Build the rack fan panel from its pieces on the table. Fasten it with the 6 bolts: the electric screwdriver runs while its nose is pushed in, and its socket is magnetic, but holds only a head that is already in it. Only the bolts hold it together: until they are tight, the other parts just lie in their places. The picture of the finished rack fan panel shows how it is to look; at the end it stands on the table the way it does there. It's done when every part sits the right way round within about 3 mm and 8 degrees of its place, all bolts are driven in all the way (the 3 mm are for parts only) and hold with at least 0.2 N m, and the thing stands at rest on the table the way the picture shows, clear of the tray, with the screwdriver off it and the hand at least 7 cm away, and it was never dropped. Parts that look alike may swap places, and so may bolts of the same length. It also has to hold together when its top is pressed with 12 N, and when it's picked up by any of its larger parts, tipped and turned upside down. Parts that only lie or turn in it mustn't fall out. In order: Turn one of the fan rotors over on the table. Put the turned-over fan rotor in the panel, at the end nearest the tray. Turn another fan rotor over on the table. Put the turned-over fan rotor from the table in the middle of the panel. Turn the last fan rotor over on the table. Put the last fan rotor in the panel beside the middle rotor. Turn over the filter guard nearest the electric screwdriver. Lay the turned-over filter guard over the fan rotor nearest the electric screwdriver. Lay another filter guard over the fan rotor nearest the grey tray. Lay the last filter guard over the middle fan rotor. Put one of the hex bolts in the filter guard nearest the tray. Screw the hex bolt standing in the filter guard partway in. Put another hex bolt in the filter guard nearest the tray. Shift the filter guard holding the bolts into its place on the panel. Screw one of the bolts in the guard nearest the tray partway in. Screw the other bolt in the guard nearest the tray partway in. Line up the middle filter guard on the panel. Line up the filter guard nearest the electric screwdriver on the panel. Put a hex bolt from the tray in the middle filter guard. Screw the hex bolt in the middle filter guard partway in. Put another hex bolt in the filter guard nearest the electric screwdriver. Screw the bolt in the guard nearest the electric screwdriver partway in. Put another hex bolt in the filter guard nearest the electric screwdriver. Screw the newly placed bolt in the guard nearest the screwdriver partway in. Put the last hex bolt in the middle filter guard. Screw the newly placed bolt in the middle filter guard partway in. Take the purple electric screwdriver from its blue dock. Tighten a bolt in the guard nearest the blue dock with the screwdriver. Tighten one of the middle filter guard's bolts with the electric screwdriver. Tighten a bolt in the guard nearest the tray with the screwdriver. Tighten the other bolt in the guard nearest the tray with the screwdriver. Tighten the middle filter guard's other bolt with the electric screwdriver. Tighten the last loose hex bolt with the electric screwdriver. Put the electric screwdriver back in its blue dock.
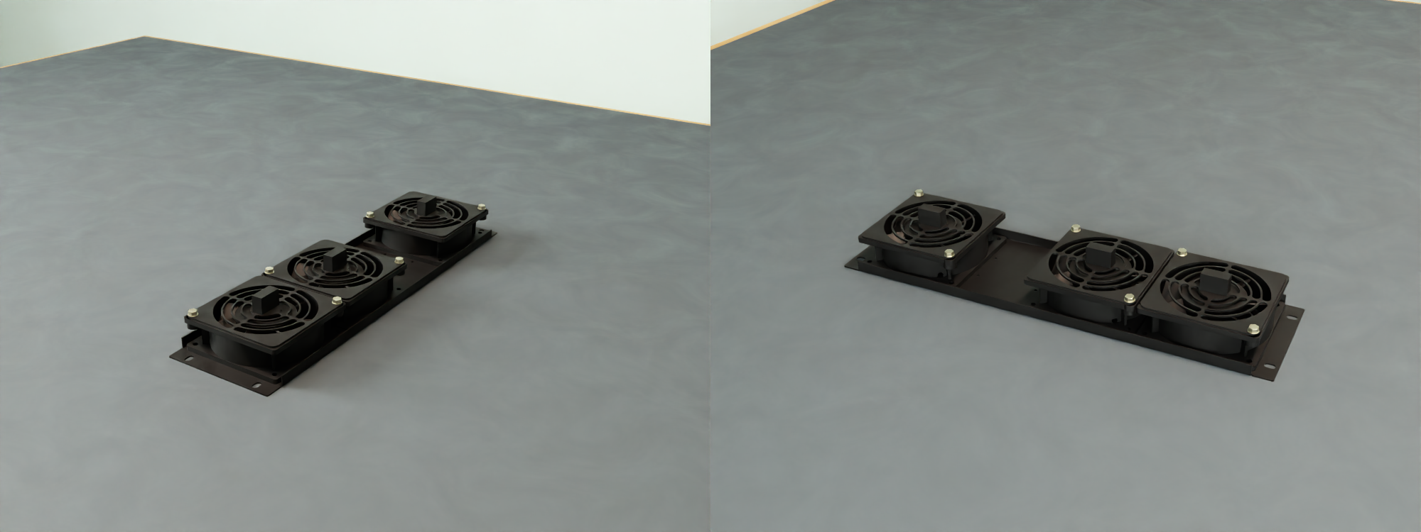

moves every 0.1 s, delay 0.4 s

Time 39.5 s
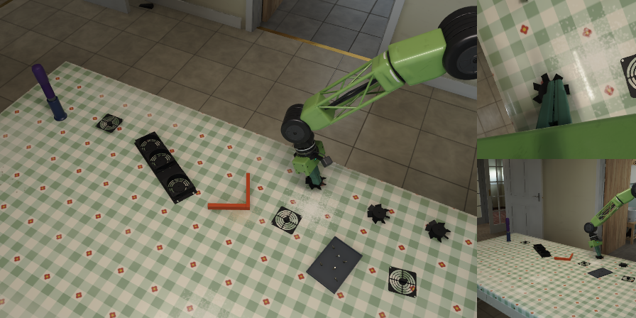C551 R566768437535590474440500420000e631636442

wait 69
R500498500
R500493501
R500488503500502500500
R500487507500506500500
R500489510500508500540
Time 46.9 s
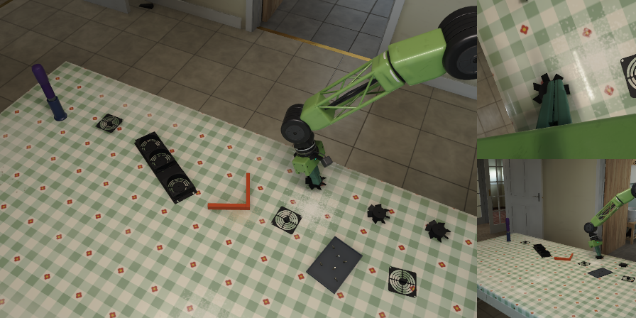C551 R566768437535590474440500420000e631636442

R501492509500507500540
R501495505500505500540
R500498502500502500529
hold
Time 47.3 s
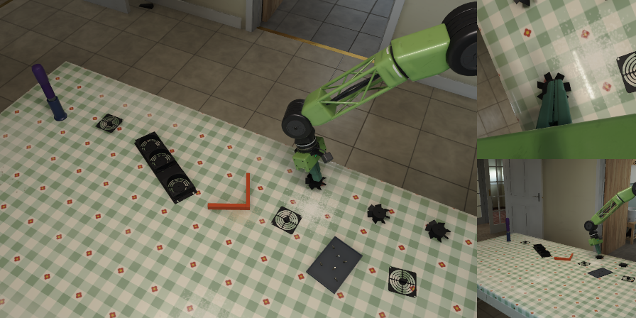C551 R566764439534590473437500422000e632633443

hold
hold
hold
hold
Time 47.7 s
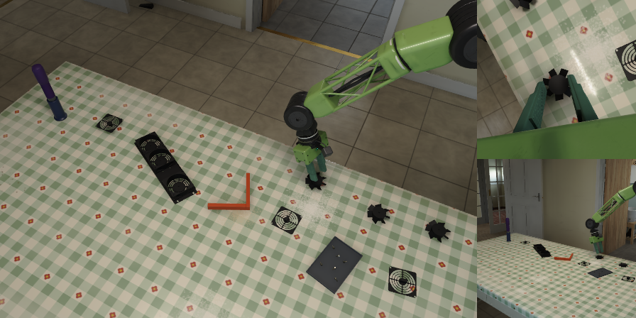C551 R567761441532590470431500427047e634631445

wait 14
R500501500
R501506499
R502512498
R502513498
R502510498
R501508499
R500507500
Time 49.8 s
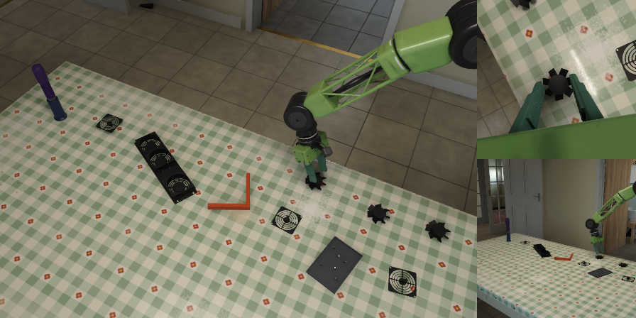C551 R567762441532590470431500427047e634632445

R500505500
hold
hold
R500500500500500500460
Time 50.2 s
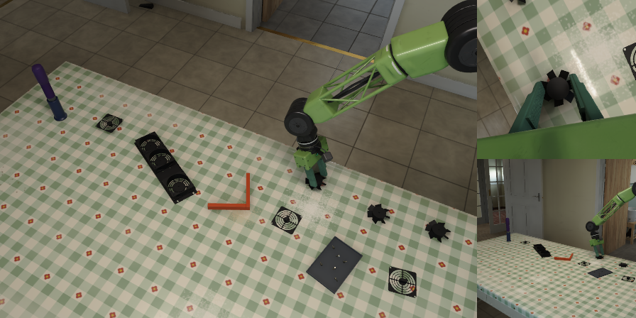C551 R568766440532590470431500427047e632634445

R500500500500500500460
R500500500500500500460
R500500500500500500490
R500500500500500500490
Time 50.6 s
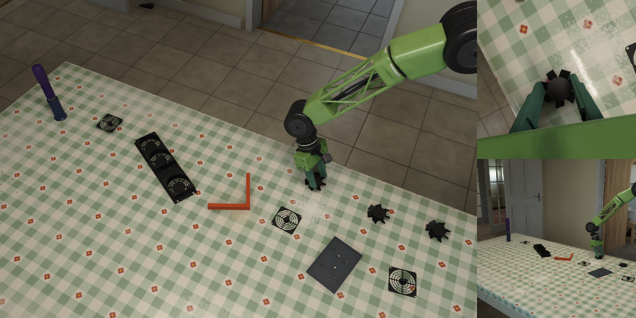C551 R568768440532590470431500427047e632635445

R500500500500500500490
hold
hold
hold
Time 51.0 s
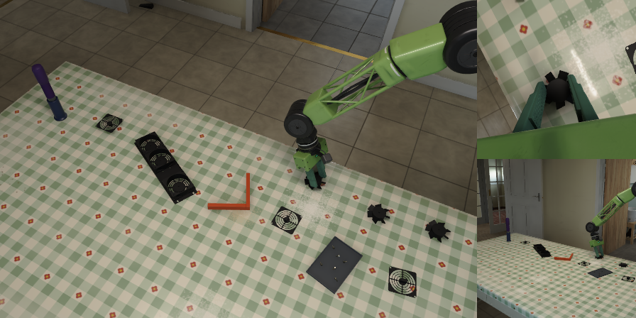C551 R568768440532590470431500427040e632635445

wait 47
R499494500500501500500
R498485499500502500500
R489480498503509502500
R477481497506518503500
R468484496507525503500
R463487495507529504500
R462489494507532504500
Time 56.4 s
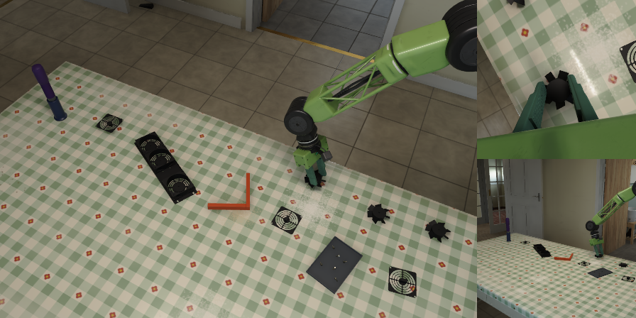C551 R567765440532590470430500428039e633633445

R461489493506533504500
R460491494504532504500
R460492496502532505500
R460495496500533504500
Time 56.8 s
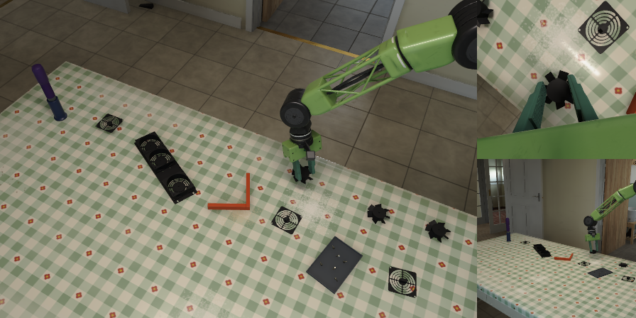C551 R553758438516594471408503461039e634630443

R460497494499533504500
R460500493498533504500
R462499494497532504500
R467500496496529503500
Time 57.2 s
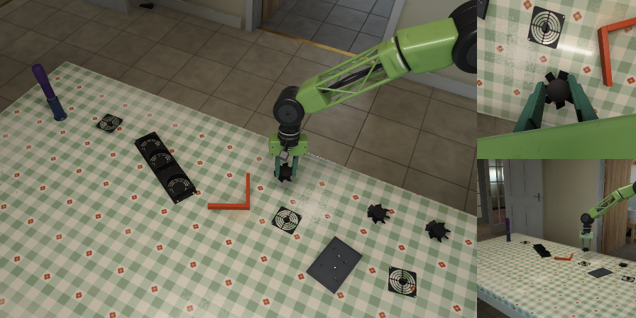C551 R536754436497596473400500508039e633631441

R472503496496525503500
R480504497497518502500
R486502499498512502500
R492501501499506501500
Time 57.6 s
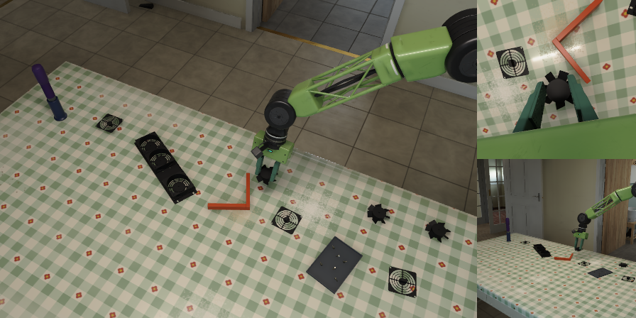C551 R519753433481595475415497553039e630636439

hold
R500501500
hold
hold
